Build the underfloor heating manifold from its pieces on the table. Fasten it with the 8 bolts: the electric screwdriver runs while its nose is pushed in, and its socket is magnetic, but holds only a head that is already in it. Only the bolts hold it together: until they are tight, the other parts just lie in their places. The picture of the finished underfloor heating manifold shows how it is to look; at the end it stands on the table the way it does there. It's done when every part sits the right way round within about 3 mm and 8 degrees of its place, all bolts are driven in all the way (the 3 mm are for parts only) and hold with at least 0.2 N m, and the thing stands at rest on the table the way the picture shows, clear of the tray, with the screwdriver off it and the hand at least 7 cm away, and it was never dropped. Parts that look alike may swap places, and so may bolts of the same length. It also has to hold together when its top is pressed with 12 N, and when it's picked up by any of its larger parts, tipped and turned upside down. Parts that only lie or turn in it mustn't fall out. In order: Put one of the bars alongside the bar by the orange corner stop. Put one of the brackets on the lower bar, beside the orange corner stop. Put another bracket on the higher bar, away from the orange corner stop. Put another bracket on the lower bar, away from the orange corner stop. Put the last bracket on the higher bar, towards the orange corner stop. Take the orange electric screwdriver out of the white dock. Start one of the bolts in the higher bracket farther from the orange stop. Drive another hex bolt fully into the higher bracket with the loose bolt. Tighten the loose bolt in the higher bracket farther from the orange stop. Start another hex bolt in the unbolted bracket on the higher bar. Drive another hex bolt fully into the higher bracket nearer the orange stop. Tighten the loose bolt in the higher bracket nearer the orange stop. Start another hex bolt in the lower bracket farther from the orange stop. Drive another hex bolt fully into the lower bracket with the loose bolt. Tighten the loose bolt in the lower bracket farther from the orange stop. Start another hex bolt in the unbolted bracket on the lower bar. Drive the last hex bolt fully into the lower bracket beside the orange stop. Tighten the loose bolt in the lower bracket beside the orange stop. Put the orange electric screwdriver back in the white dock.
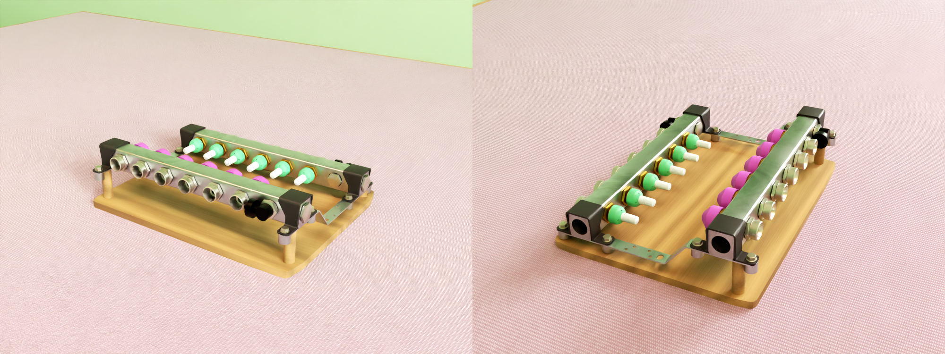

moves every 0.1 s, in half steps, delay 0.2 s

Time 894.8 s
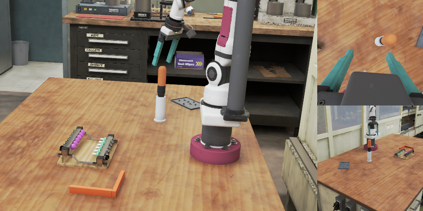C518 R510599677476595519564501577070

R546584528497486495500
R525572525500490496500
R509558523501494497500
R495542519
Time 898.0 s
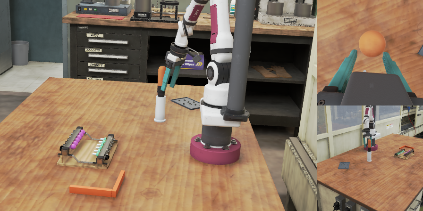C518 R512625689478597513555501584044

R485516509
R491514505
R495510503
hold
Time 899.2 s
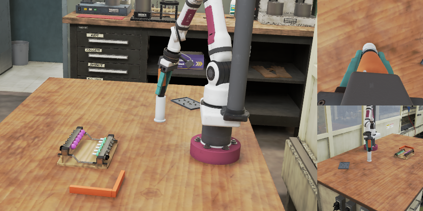C518 R507630692478597513554501584032

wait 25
R500498500
R500492500
R500478500
R500460500
R501440502
R501424502
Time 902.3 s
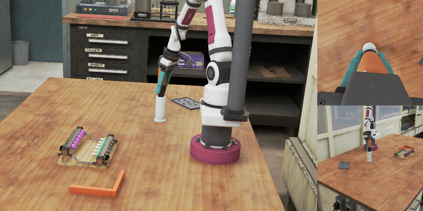C518 R507627692478597513554501584032

R500414500
R500410500
R500414507499498498500
R502422515497496495500
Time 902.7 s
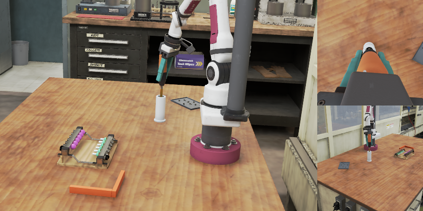C518 R507612692478597513554501584032

R505446532494492487500
R509472553492488479500
R514504573488486472500
R520530586487484468500
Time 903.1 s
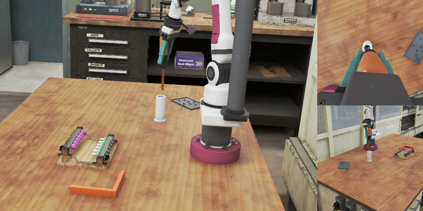C518 R508598696484598509550500586032

R525548590486484466500
R528556588486488466500
R533558585488492470500
R540562584489496471500
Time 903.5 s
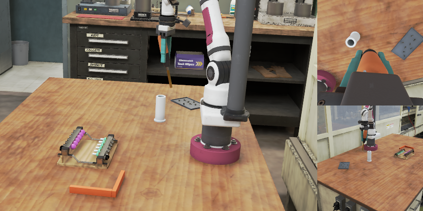C518 R512604713506600497541500591032

R539560575490498476500
R537554564492500479500
R531542547493500485500
R522530531496502490500
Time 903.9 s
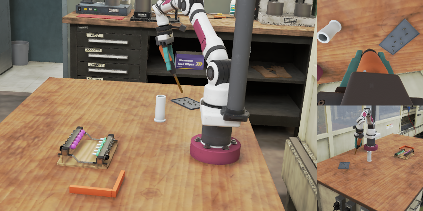C518 R520616729525596488538501592032

R511518519
R505506509501500497500
R501500502
hold
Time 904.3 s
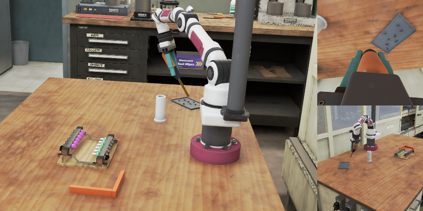C518 R524622735530594486540501592032

hold
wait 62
R502498503502500503500
R504496510504502507500
R504494518508506516500
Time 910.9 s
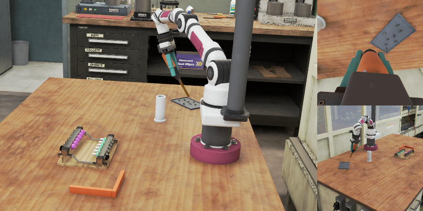C518 R524622735531594486539501592032

R508492533514508527500
R511496545520512537500
R514504553525514545500
R516512556528514549500
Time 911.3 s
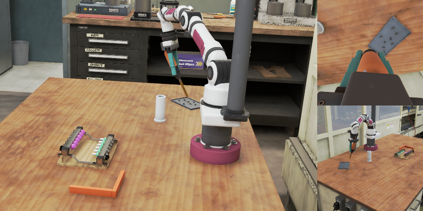C518 R525621740517598492543500590032

R515516552525514545500
R513516541519512535500
R508512528515508524500
R505508516508504514500
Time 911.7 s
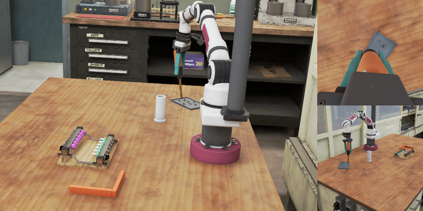C518 R528625750485599508552501586032

R502502508504502507500
hold
hold
hold
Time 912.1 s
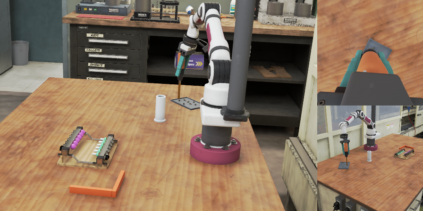C518 R529626753477596514554501584032

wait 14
R501500502
R503502505
R505504511
R507506515
R505506511
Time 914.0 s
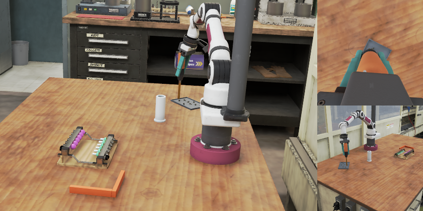C518 R529627754477596514554501584032

R504506507
R502506503
R501506502
R500504500
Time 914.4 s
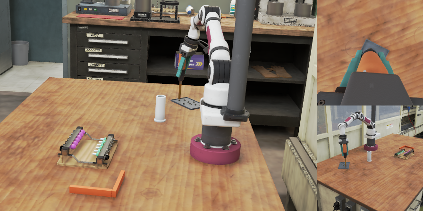C518 R530628756477596514554501584032

hold
R500500500
hold
hold
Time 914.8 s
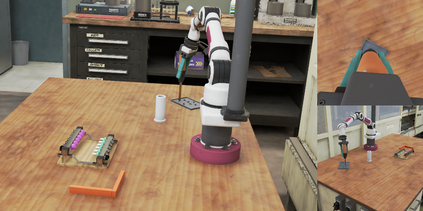C518 R530629756477596514554501584032

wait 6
R501500502500506500500
R504500507500514500500
R509500515500526500500
R517500525500538500500
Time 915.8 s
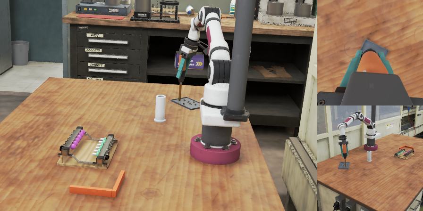C518 R530629757477596515558501581032

R521500530502546499500
R522500531502550499500
R521500530502550499500
R518502529500546500500
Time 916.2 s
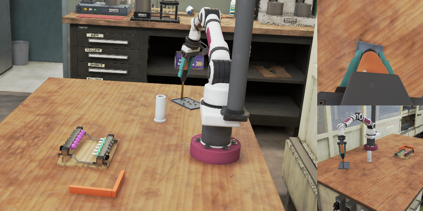C518 R534629762483596521580501560032

R514502522500534500500
R509502515502524499500
R505502509502512499500
hold
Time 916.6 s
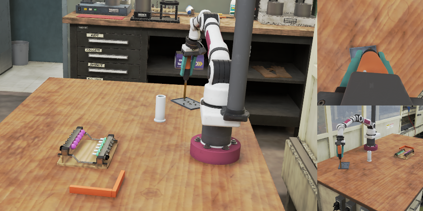C518 R537629767489596524593502537032

hold
hold
hold
hold
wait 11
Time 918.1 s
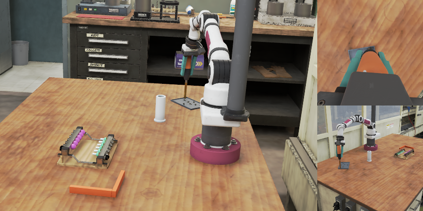C518 R537629767489596524593501536032

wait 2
R501502502
R502502503
R502502508
R504502510502498499500
R504502510502492499500
R502502508500482500500
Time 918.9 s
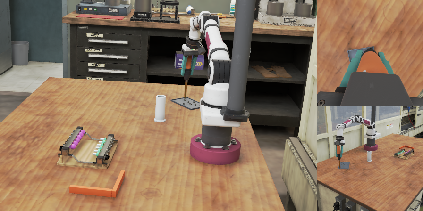C518 R538629769489596525593501536032

R500502504500472500500
R499500503502468499500
R499498503502474499500
R500494504502482499500
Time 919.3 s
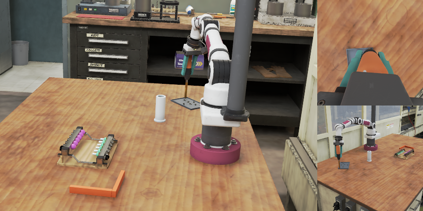C518 R538629769485596522586501551032

R501486502503490498500
R503480498503490489500
R507476493504482476500
R510480489505472466500
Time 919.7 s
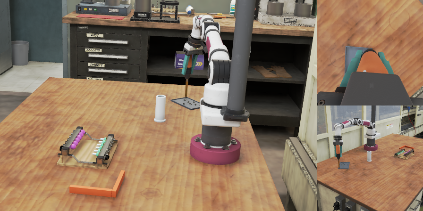C518 R538627769487597522581498559032

R512482485504462457500
R513488483504456453500
R509490480503454451500
R505494478501452452500
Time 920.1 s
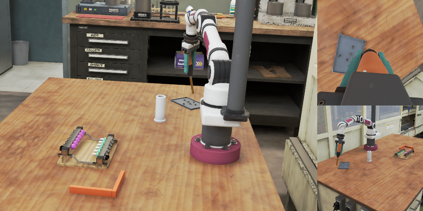C518 R541625767508597525560475576032

R503496477498450454500
R498498478496448455500
R493500476494448456500
R486502478494448459500
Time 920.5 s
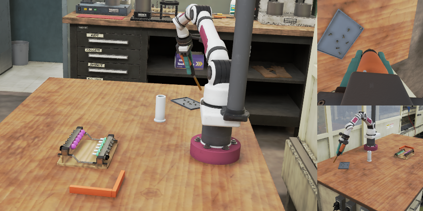C518 R542624762529590532519462591032

R482506478491446463500
R478510476490446464500
R474512473490446464500
R470520469488444465500
